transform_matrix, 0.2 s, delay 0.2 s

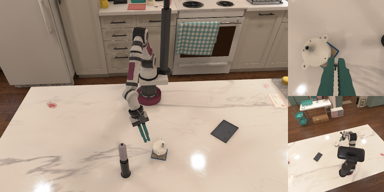R 454 -31 122, 29 27 -92, 29 -94 -19, 6. Camera 1133 -48 964, -77 1 -64, 3 100 -2
matrix: 0.910 0.291 0.295 0.454 0.212 -0.938 0.273 -0.031 0.356 -0.186 -0.916 0.122; gripper: 0.006

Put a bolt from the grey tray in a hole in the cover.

matrix: 0.666 0.608 0.433 0.453 0.326 -0.759 0.563 -0.019 0.671 -0.234 -0.704 0.129; gripper: 0.000
